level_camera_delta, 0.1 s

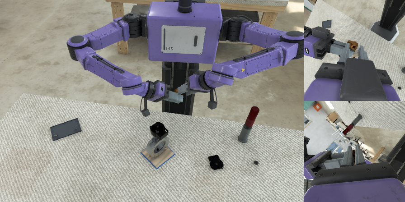R 90 697 689, 86 50 13, -50 75 44, 12. L 113 667 703, -51 75 42, 86 43 28, 30. Camera 1008, -2 72 70, 100 3 0

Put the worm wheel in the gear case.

R501498500500500500488 L496505504500500500501
